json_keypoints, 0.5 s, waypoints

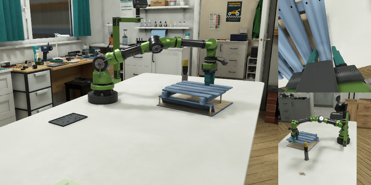R 538 268 93, 0 0 -100, 20 98 0, 49. Camera 847 -1303 430, -42 88 -24, 90 43 0
{"arm": {"points": [538.2, 268.1, 212.8, 531.4, 234.5, 92.7, 545.1, 302.3, 92.9]}}

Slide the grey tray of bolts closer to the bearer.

{"arm": {"points": [535.6, 257.8, 231.6, 525.7, 219.4, 111.5, 545.8, 296.9, 111.8]}}
